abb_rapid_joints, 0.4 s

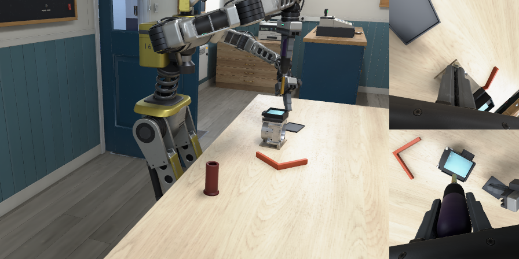R joints 109 1 -87 74 108 -98 41, 422 64 1122, -1 0 -100, -56 83 0, 35. L joints 50 68 -70 108 -90 47 69, 435 224 870, 26 -51 -82, 55 -62 56, 3. Torso joints 431. Base. Camera 616 -1488 1338, -31 89 -33, 94 34 3
T_ROB_R: MoveAbsJ [109.3,0.7,-87.0,73.8,108.3,-98.2,40.9], vmax, fine, tool0;
T_ROB_R: g_MoveTo 35.4;
T_ROB_L: MoveAbsJ [50.3,68.4,-70.4,107.9,-90.0,46.5,68.5], vmax, fine, tool0;
T_ROB_L: g_MoveTo 2.8;
Set_torso [431.2];
Set_base [0.0,0.0,0.0];

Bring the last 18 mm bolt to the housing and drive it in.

T_ROB_R: MoveAbsJ [109.4,0.8,-87.0,73.8,108.4,-98.3,40.9], vmax, fine, tool0;
T_ROB_R: g_MoveTo 25.4;
T_ROB_L: MoveAbsJ [44.1,71.6,-67.3,113.0,-81.5,34.4,34.5], vmax, fine, tool0;
T_ROB_L: g_MoveTo 0.0;
Set_base [-0.1,0.0,0.0];
